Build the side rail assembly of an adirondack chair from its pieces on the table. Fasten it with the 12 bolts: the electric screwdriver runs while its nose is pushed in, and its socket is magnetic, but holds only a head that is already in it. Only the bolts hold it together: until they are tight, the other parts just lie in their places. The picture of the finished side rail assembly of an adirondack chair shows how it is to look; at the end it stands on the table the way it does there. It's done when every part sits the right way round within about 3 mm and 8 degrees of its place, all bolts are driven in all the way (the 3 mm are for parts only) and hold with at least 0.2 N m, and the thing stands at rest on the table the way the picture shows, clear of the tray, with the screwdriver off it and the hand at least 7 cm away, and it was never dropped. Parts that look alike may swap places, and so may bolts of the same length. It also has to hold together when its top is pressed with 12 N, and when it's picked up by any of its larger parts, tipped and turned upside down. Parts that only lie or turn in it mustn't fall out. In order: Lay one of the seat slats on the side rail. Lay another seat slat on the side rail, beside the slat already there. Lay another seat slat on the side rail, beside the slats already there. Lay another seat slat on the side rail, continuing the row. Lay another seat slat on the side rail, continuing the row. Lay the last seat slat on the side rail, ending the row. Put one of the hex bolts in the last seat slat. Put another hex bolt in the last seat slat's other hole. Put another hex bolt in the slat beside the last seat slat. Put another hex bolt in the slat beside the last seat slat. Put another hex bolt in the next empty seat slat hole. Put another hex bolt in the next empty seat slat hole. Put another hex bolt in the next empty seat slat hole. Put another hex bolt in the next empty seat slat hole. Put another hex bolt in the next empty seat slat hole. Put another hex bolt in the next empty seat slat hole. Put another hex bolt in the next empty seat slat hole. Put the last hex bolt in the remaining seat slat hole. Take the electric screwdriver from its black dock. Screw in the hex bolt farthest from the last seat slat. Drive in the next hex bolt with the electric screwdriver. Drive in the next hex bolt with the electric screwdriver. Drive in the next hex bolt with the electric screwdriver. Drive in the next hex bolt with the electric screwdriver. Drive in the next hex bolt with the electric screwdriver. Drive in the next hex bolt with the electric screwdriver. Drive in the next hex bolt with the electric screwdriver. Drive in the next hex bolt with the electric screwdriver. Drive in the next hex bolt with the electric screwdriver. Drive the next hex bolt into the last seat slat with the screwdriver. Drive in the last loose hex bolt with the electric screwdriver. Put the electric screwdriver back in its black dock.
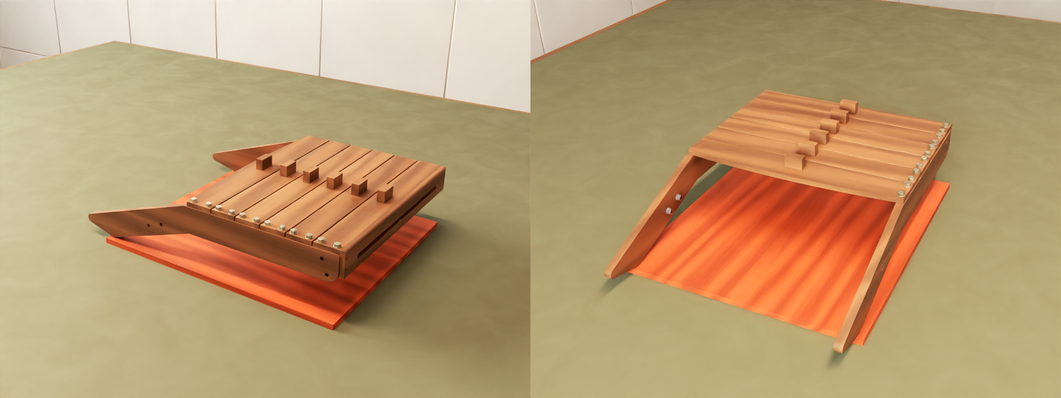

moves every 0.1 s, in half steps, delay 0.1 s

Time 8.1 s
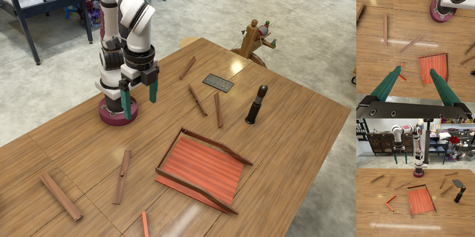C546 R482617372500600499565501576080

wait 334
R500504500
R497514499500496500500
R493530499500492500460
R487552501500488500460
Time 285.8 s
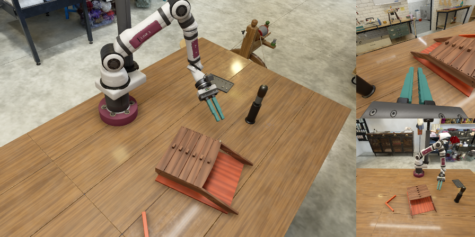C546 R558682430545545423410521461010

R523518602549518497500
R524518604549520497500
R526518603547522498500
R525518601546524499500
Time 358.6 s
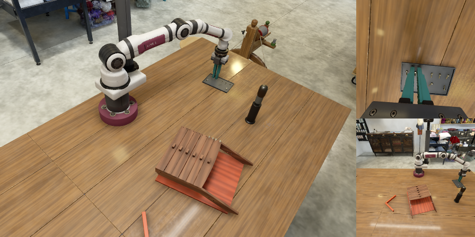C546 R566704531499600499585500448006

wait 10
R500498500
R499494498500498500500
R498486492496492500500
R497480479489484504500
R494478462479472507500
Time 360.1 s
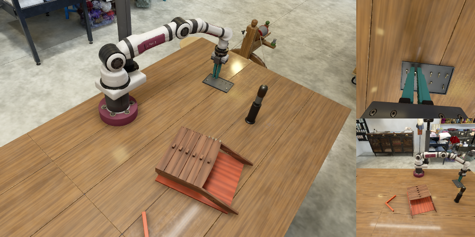C546 R566702530499600498587500450006

R491478443469456511500
R488480431464444514500
R486482423461438520500
R485482417457436526500
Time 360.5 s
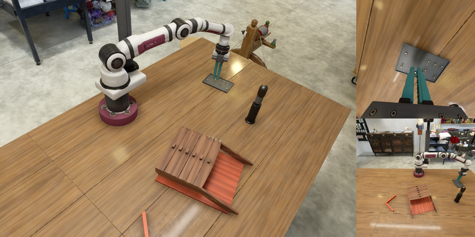C546 R564698519496598478598499478006

R483484418458436531500
R484484419460436534500
R485484421462438538500
R485482421464440541500
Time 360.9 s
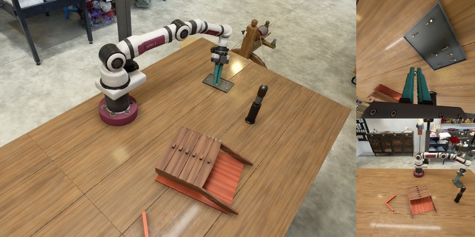C546 R562694502494586449595521523006

R486482423464442546500
R487482420466444549500
R487482420467444551500
R486484423466446554500
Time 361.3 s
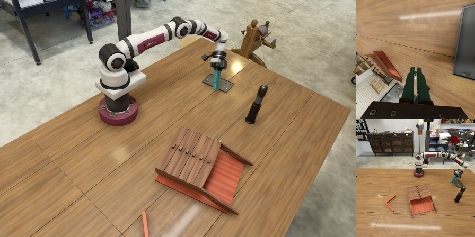C546 R559690485496568427565557550006

R487484425467450555500
R488484426468452557500
R488482426469454559500
R488484426467456560500
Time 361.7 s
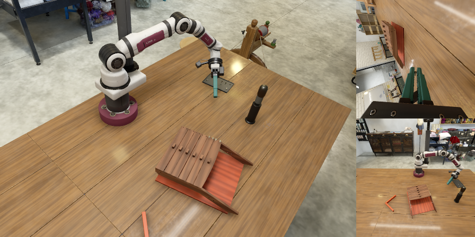C546 R557686469503549413515586549006

R488484426468456562500
R486484427469458563500
R486484427469460563500
R488484426469460563500
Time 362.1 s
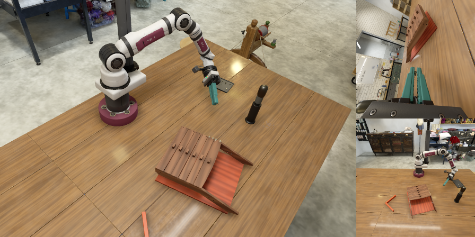C546 R555683454515533407462589525006

R488486426469462566500
R488486426469462566500
R488484426468462564500
R487484429468464564500
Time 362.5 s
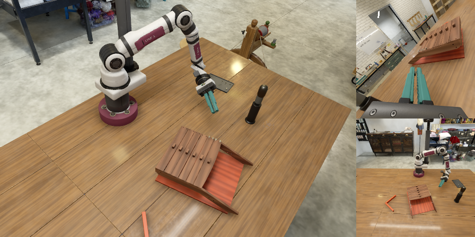C546 R553680438530522407422562490006

R488486431467466563500
R489492435470468556500
R489498449477474545500
R492502465484482532500
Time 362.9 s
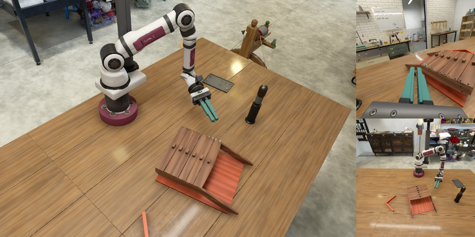C546 R550678424545518412411517458006

R495504480489490518500
R497506490495496507500
hold
hold
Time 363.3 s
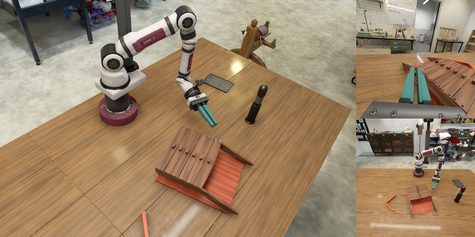C546 R549679419549518415414499450006

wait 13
R499500498
R496500493
R490500487
R484500479
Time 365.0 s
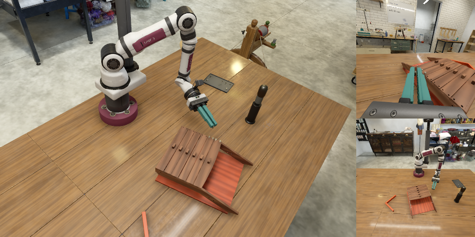C546 R549679418549518415414499449006

R478500473
R477500472
R478502473
R484506479
